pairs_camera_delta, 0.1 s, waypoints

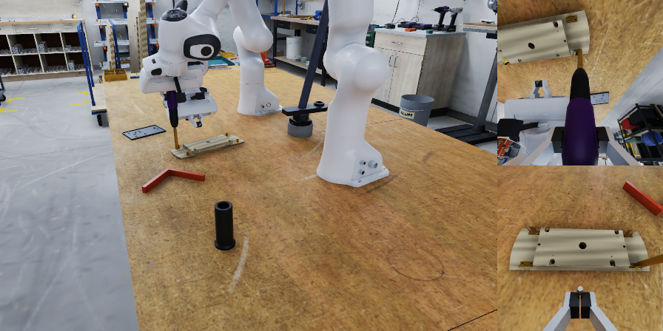R -191 -157 1339, 37 90 -22, -82 21 -54, 2. L -256 -232 1181, -19 65 74, -89 20 -40, 34. Camera 509, 0 -90 -44

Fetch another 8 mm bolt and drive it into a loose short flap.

R: position x=+29 y=+10 z=-6 rotation rx=-3.9 ry=+2.9 rz=-3.4 grip=-1 | L: position x=+1 y=+3 z=+1 rotation rx=-0.2 ry=+0.0 rz=-0.2 grip=-34
